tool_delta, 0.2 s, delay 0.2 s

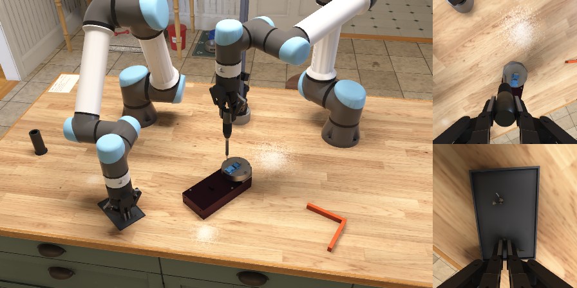R -300 997 863, 0 100 0, 79 0 61, 5. L 30 748 1061, 0 100 0, 77 0 -63, 30. Camera 1025, -1 64 77, 100 1 0

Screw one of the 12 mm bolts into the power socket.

R500500500500500500495 L502499500500500500470
